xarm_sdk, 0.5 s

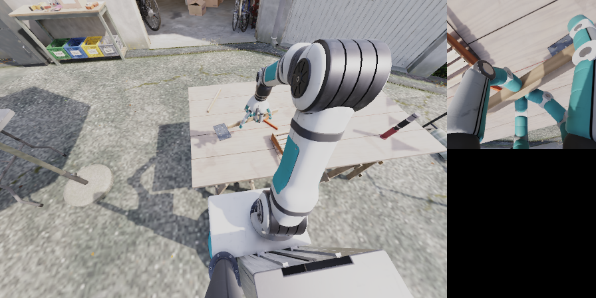R 561 -69 1049, 8 2 -100, 97 23 9, 7, tips 0 -13 133, 89 -29 145, 7 8 133, -7 9 132, -89 -29 145. Base. Head -8 58. Camera 11 177 1655, 52 -7 -85, -14 -99 0
arm.set_servo_cartesian([561.3, -69.3, 1049.3, 175.0, -0.1, 103.4])
arm.set_gripper_position(39)
arm.move_thumb(0.0, -12.7, 133.1)
arm.move_index(89.2, -28.9, 144.7)
arm.move_middle(7.2, 8.3, 132.7)
arm.move_ring(-7.1, 8.8, 132.2)
arm.move_little(-89.4, -28.7, 145.2)
base.move(0.0, 0.0, 0.0)
head.move(-8.0, 58.0)

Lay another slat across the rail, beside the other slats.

arm.set_servo_cartesian([525.9, -185.0, 1050.8, 172.2, -7.2, 60.1])
arm.set_gripper_position(0)
arm.move_thumb(0.0, -3.6, 126.4)
arm.move_index(89.5, -28.7, 144.5)
arm.move_middle(6.7, -3.4, 124.7)
arm.move_ring(-6.1, -0.3, 126.1)
arm.move_little(-89.6, -29.2, 144.7)
base.move(-0.1, 0.2, 0.0)
head.move(-8.2, 57.9)
